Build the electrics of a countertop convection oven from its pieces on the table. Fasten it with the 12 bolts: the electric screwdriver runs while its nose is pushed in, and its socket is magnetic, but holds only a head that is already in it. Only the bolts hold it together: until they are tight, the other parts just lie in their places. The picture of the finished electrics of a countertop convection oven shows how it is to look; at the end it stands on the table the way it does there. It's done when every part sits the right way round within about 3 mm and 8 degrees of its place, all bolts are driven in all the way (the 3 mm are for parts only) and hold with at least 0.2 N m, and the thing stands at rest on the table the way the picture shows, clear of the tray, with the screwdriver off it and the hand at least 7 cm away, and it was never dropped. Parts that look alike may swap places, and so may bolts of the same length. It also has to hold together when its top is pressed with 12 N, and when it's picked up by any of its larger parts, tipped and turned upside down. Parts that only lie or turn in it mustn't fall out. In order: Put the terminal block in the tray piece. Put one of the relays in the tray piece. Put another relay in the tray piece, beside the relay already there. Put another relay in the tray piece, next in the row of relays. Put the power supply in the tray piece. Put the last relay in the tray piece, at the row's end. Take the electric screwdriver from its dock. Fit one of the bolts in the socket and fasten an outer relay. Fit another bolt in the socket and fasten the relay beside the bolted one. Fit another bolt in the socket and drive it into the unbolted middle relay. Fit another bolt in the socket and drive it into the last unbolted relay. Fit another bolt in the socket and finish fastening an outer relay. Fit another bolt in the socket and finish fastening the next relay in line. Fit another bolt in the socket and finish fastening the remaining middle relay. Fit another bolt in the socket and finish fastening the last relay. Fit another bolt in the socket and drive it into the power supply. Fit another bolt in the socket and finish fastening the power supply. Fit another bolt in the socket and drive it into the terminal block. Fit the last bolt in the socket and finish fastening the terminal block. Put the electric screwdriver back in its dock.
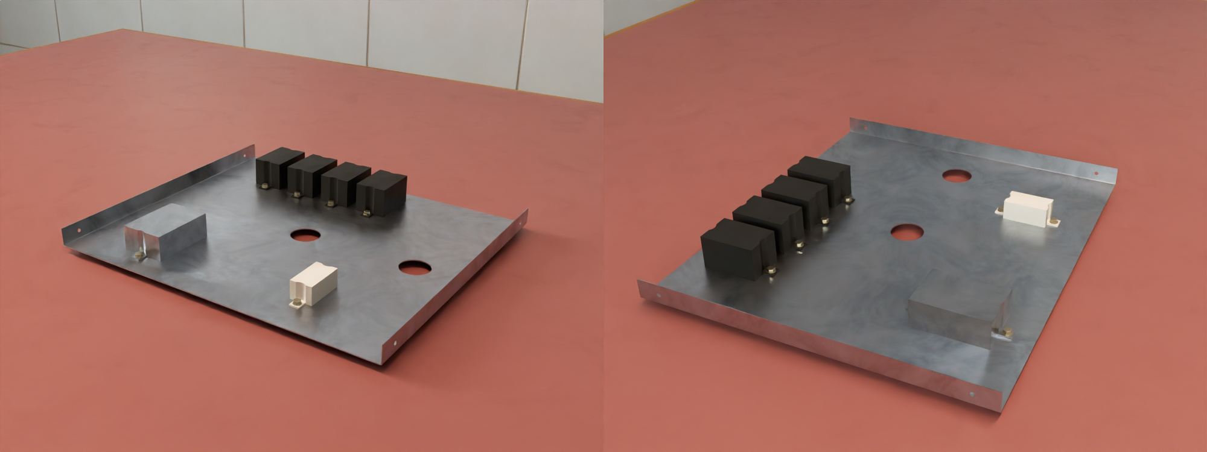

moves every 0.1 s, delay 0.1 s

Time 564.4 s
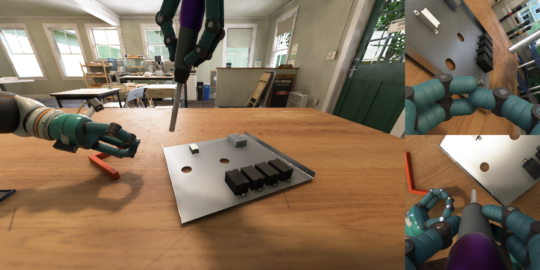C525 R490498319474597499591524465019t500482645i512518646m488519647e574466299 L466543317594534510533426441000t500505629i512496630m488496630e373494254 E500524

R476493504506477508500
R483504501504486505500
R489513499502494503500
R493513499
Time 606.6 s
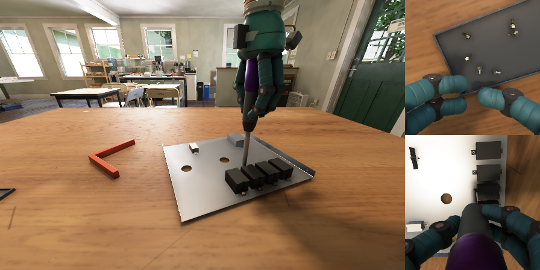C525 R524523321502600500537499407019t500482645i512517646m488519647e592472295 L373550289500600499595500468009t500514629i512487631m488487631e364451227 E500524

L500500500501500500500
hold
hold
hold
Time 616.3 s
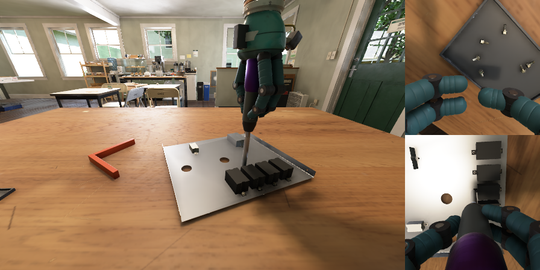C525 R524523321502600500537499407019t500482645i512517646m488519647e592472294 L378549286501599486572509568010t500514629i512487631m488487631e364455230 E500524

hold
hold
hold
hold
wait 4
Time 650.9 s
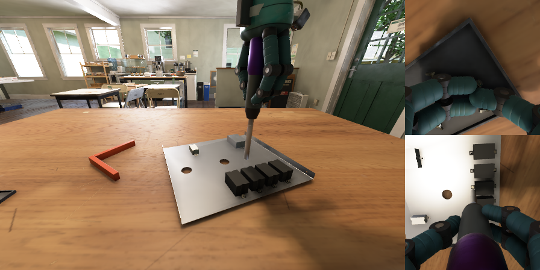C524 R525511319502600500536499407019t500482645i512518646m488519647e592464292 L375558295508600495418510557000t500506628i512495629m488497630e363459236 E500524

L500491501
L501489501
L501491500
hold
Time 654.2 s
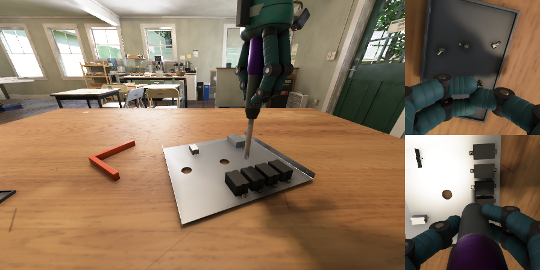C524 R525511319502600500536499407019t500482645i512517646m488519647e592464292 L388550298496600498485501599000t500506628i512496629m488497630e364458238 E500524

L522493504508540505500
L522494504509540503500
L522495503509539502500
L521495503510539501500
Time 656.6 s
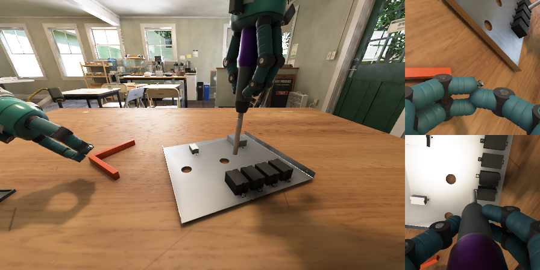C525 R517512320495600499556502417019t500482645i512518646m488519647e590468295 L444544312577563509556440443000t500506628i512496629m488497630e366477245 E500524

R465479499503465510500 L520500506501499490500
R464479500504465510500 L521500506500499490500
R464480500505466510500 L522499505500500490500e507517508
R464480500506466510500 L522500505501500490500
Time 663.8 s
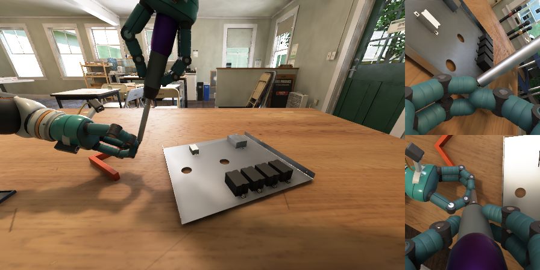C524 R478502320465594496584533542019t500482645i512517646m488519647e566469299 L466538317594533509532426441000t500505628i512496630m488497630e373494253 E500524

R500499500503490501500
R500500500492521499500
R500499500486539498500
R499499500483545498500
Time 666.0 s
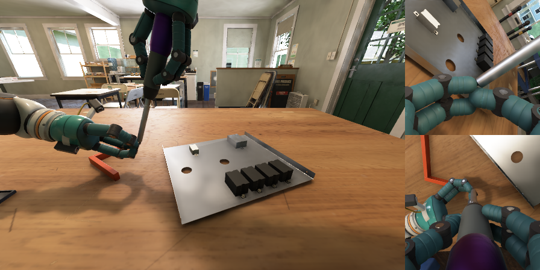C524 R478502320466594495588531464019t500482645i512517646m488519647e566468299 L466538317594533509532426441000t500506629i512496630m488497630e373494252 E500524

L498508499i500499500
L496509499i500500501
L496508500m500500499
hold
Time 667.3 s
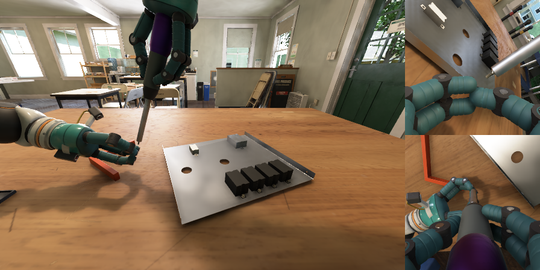C524 R478502320466594496588531464019t500482645i512517646m488519647e566468299 L465542317594533509532426441000t500506629i512495630m488496630e373496252 E500524

hold
hold
hold
hold
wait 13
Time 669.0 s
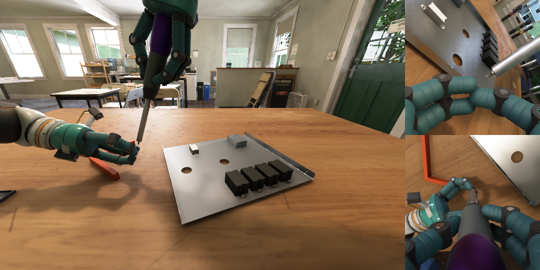C524 R478502320466594495588531464019t500482645i512517646m488519647e566468299 L465542317594533509532426441000t500506629i512495630m488496630e373496252 E500524

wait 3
R504500500500501499500 L497500499499499501500t500495497i500504498m500505498
R510500501499504498500 L494499498497499503500t500490493i500508495m500509495
R521502501498509496500 L484500494495497506500t500493494i500506496m500506495
R531503502497513494500 L474501490492496509500t500498498i500501499m500501498
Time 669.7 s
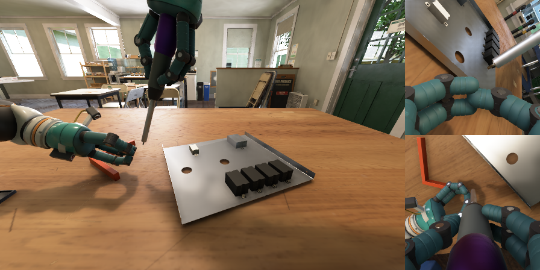C524 R481502321467594496587528460019t500482645i512517646m488519647e567468299 L463542316593537510535426443000t500503628i512498629m488498630e373494251 E500524

R539504502496517492500 L465501488489495513500t500508502i500492502m500492501
R545505501495520490500 L459498490487493515500t500504502i500496502m500496501
R549506501496521490500 L457497489487492516500t500509502i500491502m500492502e490455490
R550505501497522490500 L457498487487492517500t500503501i500497501m500497501
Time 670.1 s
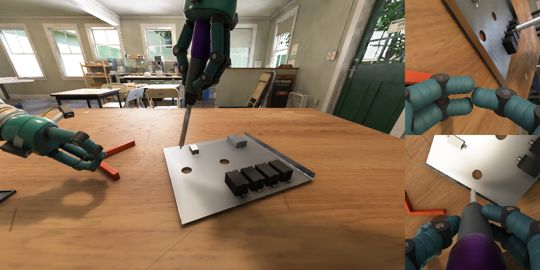C524 R499505322479598498576515436019t500482645i512517646m488519647e578466297 L447543311583556510555426460000t500508629i512493630m488493630e367480247 E500524

R551505502498522490500 L457500486487491517500t500505500i500494500m500495500
R552506504498522490500 L457502486487490517500i500497500
R548506504498521490500 L456501486489490517500m500497500
R539506503499518492500 L458499486490489517500
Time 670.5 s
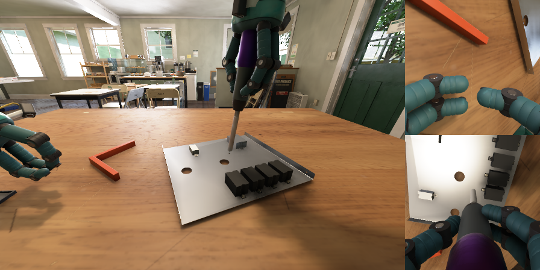C524 R522508323493600500552504414019t500482645i512517646m488519647e591465292 L427543305564576508576438483008t500513629i512488631m488488630e364464241 E500524

R527510502500513494500 L458499484490488518500
R518515501500508495500 L456500485490487518500
R509518501499504497500 L455503486491487518500
R504517500 L455504487493487518500
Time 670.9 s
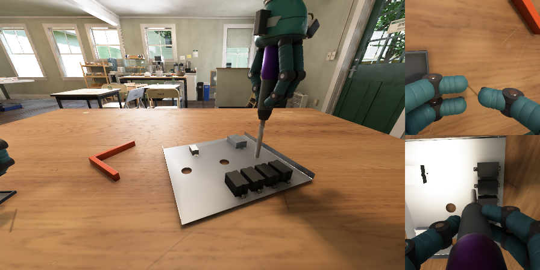C524 R533514324501600500536499407019t500482645i512517646m488519647e598465289 L408544298541591505591459507009t500514629i512487631m488487630e363454234 E500524

R501513499 L456504488494487517500
R500507499501500500500 L457503488495486517500
R499503500 L461502488496487516500
L467501489496489514500
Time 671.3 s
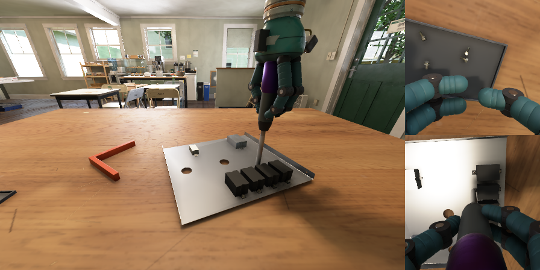C524 R534519324501600500535499406019t500482645i512517646m488519647e599468289 L388546293515599503595485528010t500514629i512487631m488487630e363449230 E500524

L476501491497492511500
L484500494498495507500
L492500496499497504500
hold
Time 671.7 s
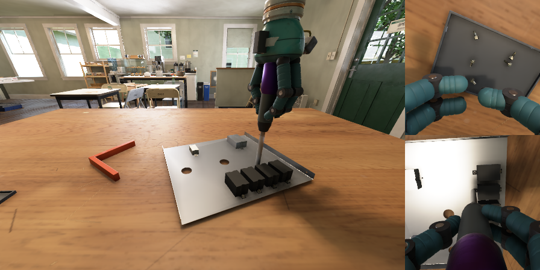C524 R534519324501600500535499406019t500482645i512517646m488519647e599468289 L378546289501600500592499539010t500514629i512487631m488487630e364448228 E500524

hold
L500500500
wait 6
Rt500530484
hold
hold
hold
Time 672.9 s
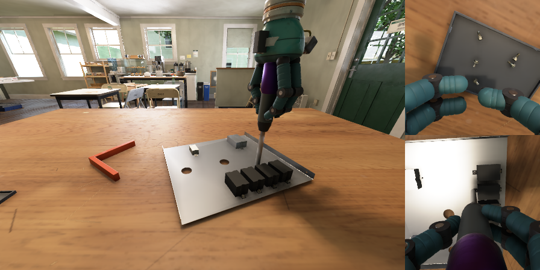C524 R534519324501600500535499406019t500482645i512517646m488519647e599468289 L378546289500600500592500539010t500514629i512487631m488487630e364447228 E500524

hold
hold
hold
hold
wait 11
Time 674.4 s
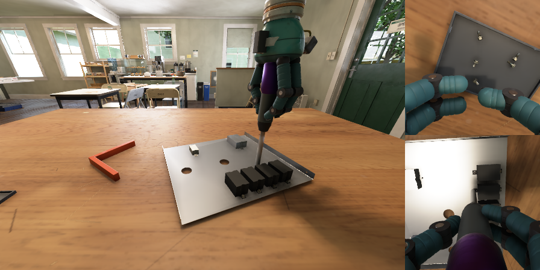C524 R534519324501600500535499406019t500482645i512517646m488519647e599468289 L378546289500600500592500539010t500514629i512487631m488487630e364447228 E500524

hold
hold
hold
hold
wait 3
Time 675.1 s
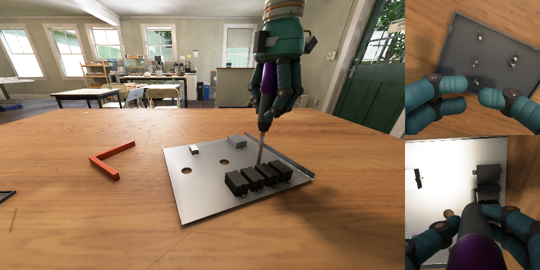C524 R534519324501600500535499406019t500482645i512517646m488519647e599468289 L378546289500600500592500539010t500514629i512487631m488487630e364447228 E500524

hold
hold
hold
hold
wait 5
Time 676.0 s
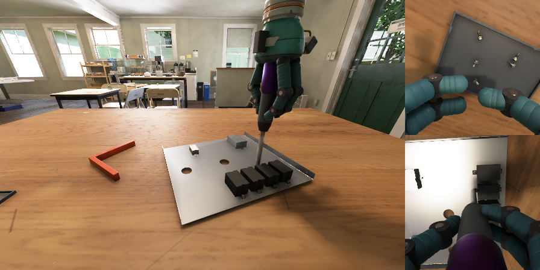C524 R534519324501600500535499406019t500482645i512517646m488519647e599468289 L378546289500600500592500539010t500514629i512487631m488487630e364447228 E500524

hold
hold
hold
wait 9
R500499498 L500501500
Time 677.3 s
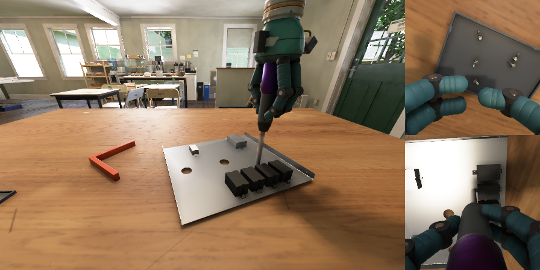C524 R534519324501600500535499406019t500482645i512517646m488519647e599468289 L378546289500600500592500539010t500514629i512487631m488487630e364447228 E500524

R500499495 L500504501500501500500
R501500495 L499509502500502500500
R501501496 L499514502500502500500
R500501498 L499518502500503500500t500499500m500501500
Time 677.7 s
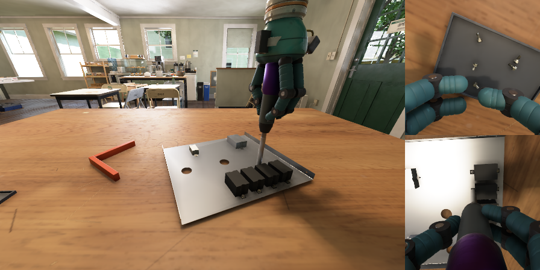C524 R534519322501600500535499406019t500482645i512517646m488519647e599468288 L378549290500600500593500538010t500514629i512487631m488487630e363449229 E500524

R500501499 L500520503500503500500
R500501500 L500517502500502500500
R500501500 L500512501
R500501500 L500507500
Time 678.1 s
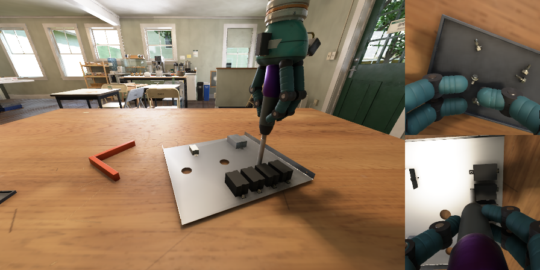C524 R534520322501600500535500406019t500482645i512517646m488519647e600469288 L378556291500600500594500534008t500513629i512487631m488488630e363454232 E500524

R499502500 L500505500
L499504500
R499500501 L499503500
R500500501i500478491 L499502500
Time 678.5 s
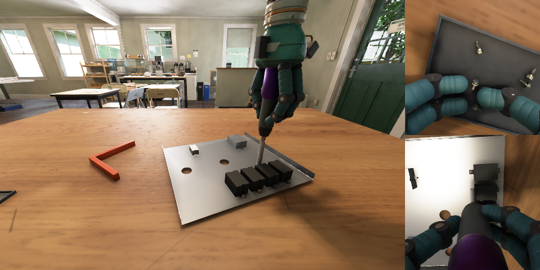C524 R534521322501600500535499406019t500482645i512517646m488519647e599469288 L378558291500600500594500534008t500513629i512487631m488488630e363455233 E500524

L500502500
hold
hold
hold
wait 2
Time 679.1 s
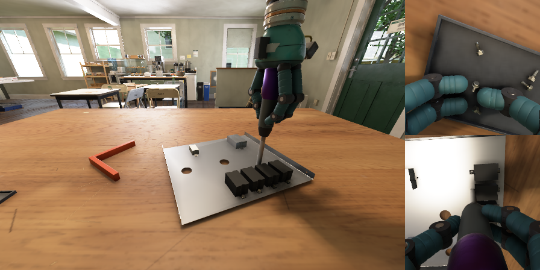C524 R534521322501600500535499406019t500482645i512517646m488519647e599469288 L378559291500600500594500534008t500513629i512487631m488488630e363456233 E500524

Li500501500
Lt500496500i500505500m500505500
hold
Lt500496500i500505500m500505500
Lt500496500i500505500m500505500
Lt500496500
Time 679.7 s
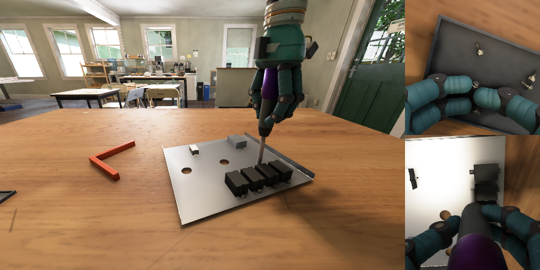C524 R534521322501600500535499406019t500482645i512517646m488519647e599469288 L378559291500600500594500534000t500509629i512492631m488492631e363456233 E500524

Lt500501500i500501500m500501500
Lt500501500i500501500m500501500
Lt500500499
Lt500499500
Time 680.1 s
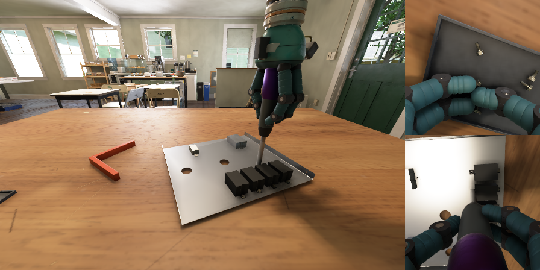C524 R534521322501600500535499406019t500482645i512517646m488519647e599469288 L378559291500600500594500534000t500508629i512495631m488495631e363456233 E500524

hold
Li500501499
hold
hold
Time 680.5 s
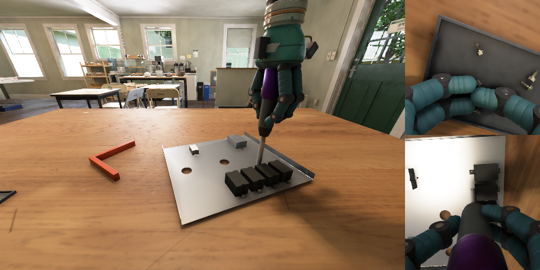C524 R534521322501600500535499406019t500482645i512517646m488519647e599469288 L378559291500600500594500534000t500507629i512495631m488496631e363456233 E500524

hold
hold
hold
hold
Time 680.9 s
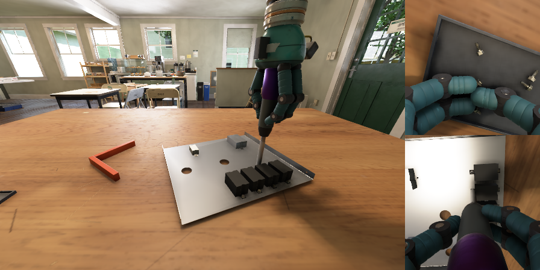C524 R534521322501600500535499406019t500482645i512517646m488519647e599469288 L378559291500600500594500534000t500507629i512495630m488496631e363456233 E500524

hold
hold
hold
Lt500498499i500502499m500502499
Lt500496497i500504498m500503498
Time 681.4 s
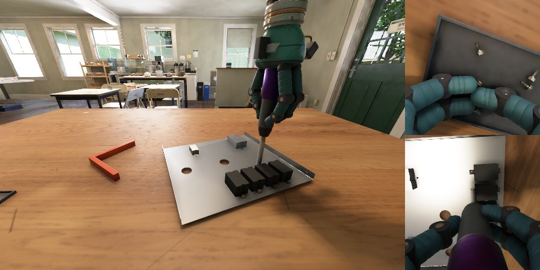C524 R534521322501600500535499406019t500482645i512517646m488519647e599469288 L378559291500600500594500534000t500507629i512495630m488496631e363456233 E500524

L500499500t500495497m500504497
L500498500t500498499i500502499m500502499
L500495500t500498499
L499492500t500497499i500502499m500502499
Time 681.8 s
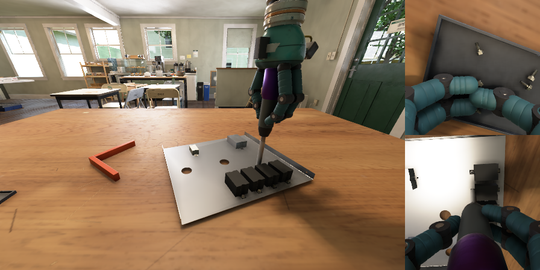C524 R534521322501600500535499406019t500482645i512517646m488519647e599469288 L378559291500600500594500534000t500506629i512497630m488497630e363456233 E500524

L499491500t500497498i500503498
L500490500t500496498m500503498
L500493500
L500497500
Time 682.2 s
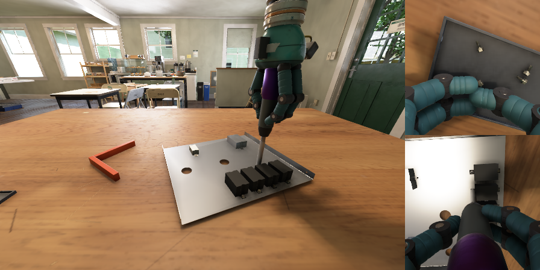C524 R534521322501600500535499406019t500482645i512517646m488519647e599469288 L377555291500600500594500534000t500506629i512496630m488497630e363453232 E500524

hold
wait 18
L501499500500501500500
R500500501 L503499501501502499500
L506498503502502498500
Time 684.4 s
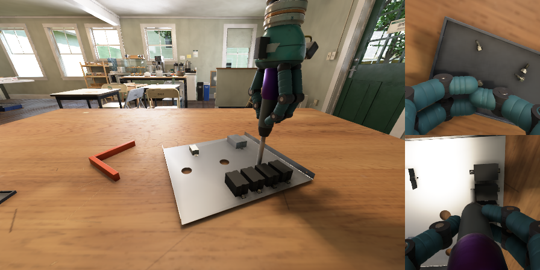C524 R534521322501600500535499406019t500482645i512517646m488519647e599469288 L378554291500600500594500534000t500505629i512496630m488497630e363453231 E500524

R500502501 L510496503504504498500
R500503501 L515494504505506497500
R500504501 L519494504506508495500
R500505501 L522494505507509494500
